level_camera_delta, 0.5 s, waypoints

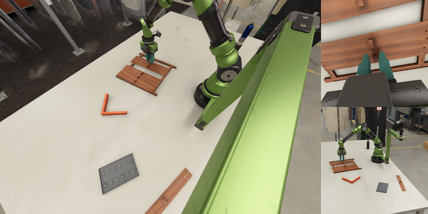R -69 486 622, 0 100 0, -86 0 51, 22. Camera 528, 0 88 48, 100 0 0

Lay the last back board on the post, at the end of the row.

R412472333500556499500
